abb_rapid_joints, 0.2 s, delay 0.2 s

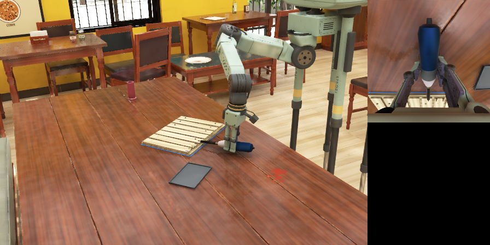R joints 16 109 -107 94 -76 77 -51, 721 237 34, 6 -8 -99, 82 57 1, 37. Torso joints 606. Base. Camera 1398 1373 690, -36 -85 -39, -91 41 -5
MoveAbsJ [16.1,109.0,-106.6,93.6,-76.2,76.7,-51.5], vmax, fine, tool0;
g_MoveTo 36.7;
Set_torso [605.8];
Set_base [0.0,0.0,0.0];

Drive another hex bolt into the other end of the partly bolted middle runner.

MoveAbsJ [16.7,108.9,-106.5,93.5,-76.1,76.7,-52.3], vmax, fine, tool0;
g_MoveTo 19.8;
